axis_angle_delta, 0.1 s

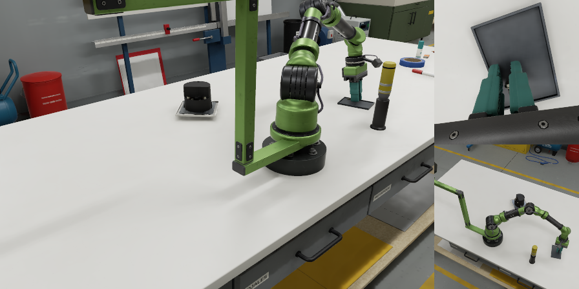R 135 -527 779, -17 -2 -98, -12 99 0, 13. Camera -573 751 1269, 69 -58 -44, -65 -76 -2

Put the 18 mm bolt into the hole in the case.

position: 0.0 0.0 0.0; gripper: 0.0
